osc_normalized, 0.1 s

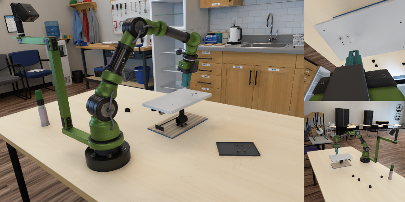R 479 -44 955, 7 25 -97, -98 17 -3, 6. Camera -481 -666 1258, 71 63 -32, 65 -76 -6

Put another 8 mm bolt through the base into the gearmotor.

[0.071, -0.002, -0.041, -0.126, 0.023, -0.001, 0.92]
